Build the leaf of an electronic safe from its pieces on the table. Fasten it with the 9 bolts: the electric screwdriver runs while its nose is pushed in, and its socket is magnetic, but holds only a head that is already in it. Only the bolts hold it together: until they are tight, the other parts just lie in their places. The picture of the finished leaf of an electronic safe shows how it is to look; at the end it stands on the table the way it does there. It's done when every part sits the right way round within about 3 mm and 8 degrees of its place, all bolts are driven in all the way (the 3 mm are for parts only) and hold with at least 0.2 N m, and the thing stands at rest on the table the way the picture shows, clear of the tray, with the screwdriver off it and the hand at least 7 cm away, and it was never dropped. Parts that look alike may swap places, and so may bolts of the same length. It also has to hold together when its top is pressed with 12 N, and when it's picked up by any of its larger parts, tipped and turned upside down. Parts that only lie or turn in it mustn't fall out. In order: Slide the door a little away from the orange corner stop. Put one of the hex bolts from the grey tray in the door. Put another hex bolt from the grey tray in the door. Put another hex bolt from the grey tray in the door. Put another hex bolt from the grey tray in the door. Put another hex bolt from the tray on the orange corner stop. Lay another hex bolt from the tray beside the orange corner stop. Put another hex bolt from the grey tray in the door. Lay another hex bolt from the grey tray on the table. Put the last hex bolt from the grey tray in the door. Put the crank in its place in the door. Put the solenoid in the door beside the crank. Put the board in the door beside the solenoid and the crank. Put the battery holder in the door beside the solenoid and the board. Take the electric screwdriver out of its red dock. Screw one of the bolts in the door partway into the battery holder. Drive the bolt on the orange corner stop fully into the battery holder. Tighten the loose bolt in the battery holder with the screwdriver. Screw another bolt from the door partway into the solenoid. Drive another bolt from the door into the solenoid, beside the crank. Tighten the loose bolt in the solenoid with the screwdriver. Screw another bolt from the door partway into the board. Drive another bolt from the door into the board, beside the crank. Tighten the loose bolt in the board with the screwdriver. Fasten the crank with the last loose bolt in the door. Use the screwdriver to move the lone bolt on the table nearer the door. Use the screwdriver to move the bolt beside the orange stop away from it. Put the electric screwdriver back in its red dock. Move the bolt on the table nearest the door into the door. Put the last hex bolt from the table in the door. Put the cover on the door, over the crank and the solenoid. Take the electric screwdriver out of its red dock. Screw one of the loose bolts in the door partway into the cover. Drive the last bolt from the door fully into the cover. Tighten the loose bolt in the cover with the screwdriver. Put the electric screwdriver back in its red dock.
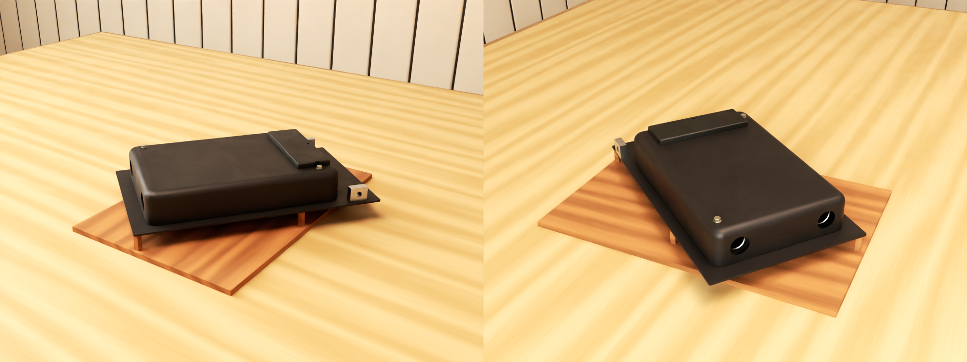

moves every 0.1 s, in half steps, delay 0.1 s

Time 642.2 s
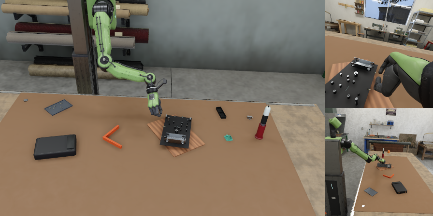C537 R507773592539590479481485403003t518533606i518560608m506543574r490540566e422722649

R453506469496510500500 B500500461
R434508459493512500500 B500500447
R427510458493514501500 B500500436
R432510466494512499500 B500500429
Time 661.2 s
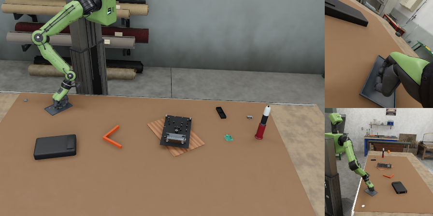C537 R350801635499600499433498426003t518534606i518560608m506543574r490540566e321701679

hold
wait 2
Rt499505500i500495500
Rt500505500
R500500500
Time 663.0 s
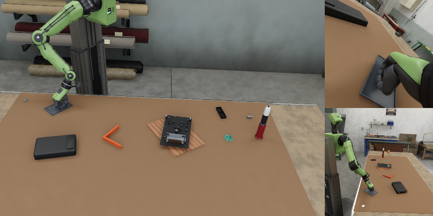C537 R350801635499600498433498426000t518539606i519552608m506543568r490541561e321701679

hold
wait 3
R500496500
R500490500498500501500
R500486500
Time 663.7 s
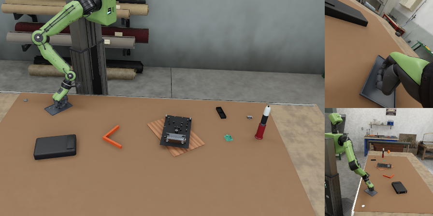C537 R350800635499600498433498426000t518539606i519552608m506544568r490542560e320701679

R501482497498500501500
R499478498496498502500
R499474498496498502500
R498468501496498500500
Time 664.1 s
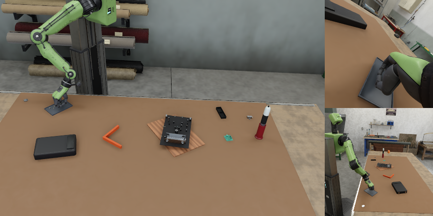C537 R350797635498600496433496426000t518539606i519552608m506544568r490542560e320698677

R500466500496498500500
R501478502
hold
hold
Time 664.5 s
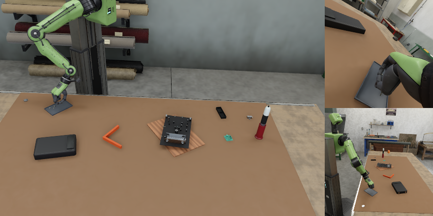C537 R349791635498600494434494425000t518539606i519552608m506544568r490542560e318692673

R500500500500500500500
hold
Rt501503499
hold
E502499
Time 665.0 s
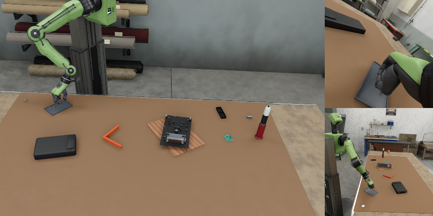C537 R350791635498600494434494425000t518539606i519552608m506544568r490542560e318692673

E519495
Rm500500499 E549488
Rt500504498i500496497r500500499 E582480
Rt501505498i501495497m500500498r500501498 E603474
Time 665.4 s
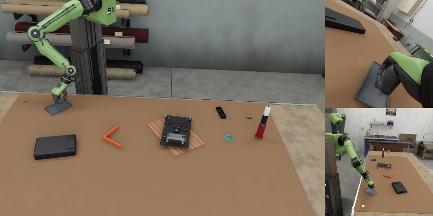C537 R350791635498600494434494425000t518539606i519552608m506544567r490542560e318692673

Rt500506497i501494496m500500498r500501498 E604474
Rm500500497r500501498 E584479
Rr500501498
Rt501506497m500501498
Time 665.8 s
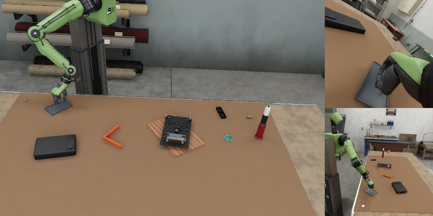C537 R350791635498600494434494425000t518540606i519552608m506544564r490543557e318692673

hold
hold
hold
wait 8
R514500488498500498500
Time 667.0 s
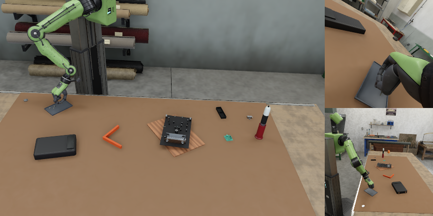C537 R350791635498600494434494425000t518540606i519552608m506545563r490543556e318692673

R532502472497498495500
R551504455495496495500
R565502445493496493500
R574498438491496493500
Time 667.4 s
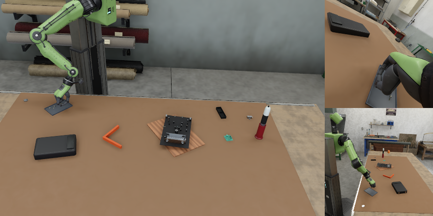C537 R357791628501600491436494424000t518540606i519552608m506545563r490543556e321696672

R580494437491496491500
R582490437491496491500
R580486437493496491500
R576484436493496491500
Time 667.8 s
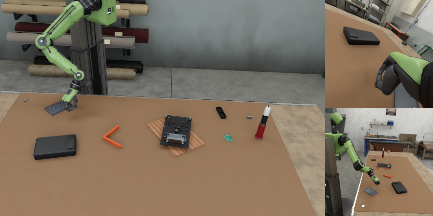C537 R374790615508599486437494422000t518540606i519552608m506545563r490543556e329705670

R574480436493496491500
R576476438493496491500
R578470437493496491500
R578466439493496491500
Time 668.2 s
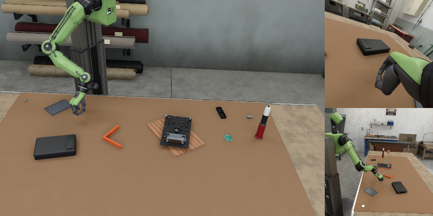C537 R390786602514597482439494421000t518540606i519552608m506545563r490543556e338712666

R578464439493496491500
R575460444493496491500
R572456452493496491500
R572452454493496491500
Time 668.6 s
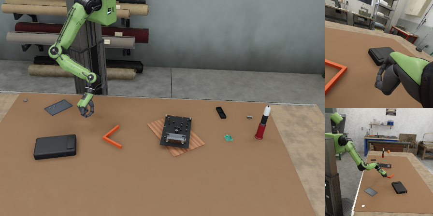C537 R406779590521595478441494420000t518540606i519552608m506545563r490543556e350716662

R574450452493496491500
R574446450493496491500
R572444450495496491500
R563448457495496491500
